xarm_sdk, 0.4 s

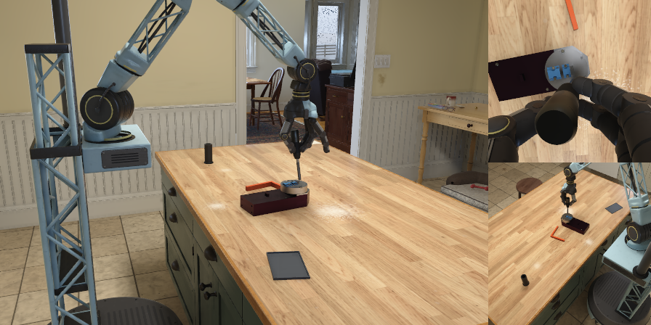R 703 -91 982, 3 7 -100, 99 -12 2, 15, tips 0 -24 176, 30 11 176, 0 15 176, -30 95 176. Camera -14 -1526 1362, 32 91 -26, 94 -33 0
arm.set_servo_cartesian([702.9, -91.0, 981.9, 179.0, -4.3, 83.4])
arm.set_gripper_position(82)
arm.move_thumb(0.0, -23.5, 175.7)
arm.move_index(30.3, 11.2, 176.5)
arm.move_middle(0.0, 14.5, 175.8)
arm.move_ring(-30.3, 94.8, 175.9)

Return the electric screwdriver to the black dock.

arm.set_servo_cartesian([702.5, -89.5, 986.3, 178.9, -4.3, 83.4])
arm.set_gripper_position(2)
arm.move_thumb(0.0, -5.5, 168.9)
arm.move_index(30.3, -0.8, 171.5)
arm.move_middle(0.0, -0.4, 168.7)
arm.move_ring(-30.3, 95.3, 176.0)
